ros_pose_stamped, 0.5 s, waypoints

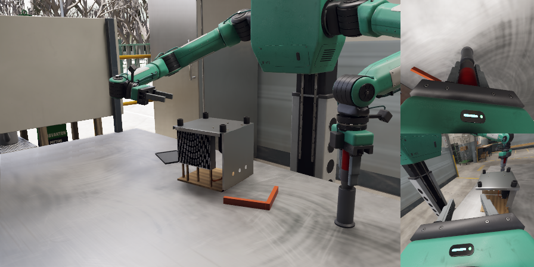R 534 -247 249, -49 85 -17, 87 50 0, 64. L 542 488 122, 0 0 -100, 59 81 0, 34. Camera 1343 864 438, -64 -73 -24, -75 67 -3
right_pose: {position: {x: 0.5340, y: -0.2469, z: 0.2490}, orientation: {x: -0.383, y: -0.663, z: -0.321, w: 0.558}}
right_gripper: {position: 0.0641}
left_pose: {position: {x: 0.5424, y: 0.4879, z: 0.1220}, orientation: {x: -0.308, y: -0.951, z: -0.002, w: 0.002}}
left_gripper: {position: 0.0342}

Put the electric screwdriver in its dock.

right_pose: {position: {x: 0.5337, y: -0.2470, z: 0.2491}, orientation: {x: -0.383, y: -0.662, z: -0.321, w: 0.558}}
left_pose: {position: {x: 0.5424, y: 0.4879, z: 0.1211}, orientation: {x: -0.308, y: -0.952, z: -0.002, w: 0.002}}
left_gripper: {position: 0.0602}
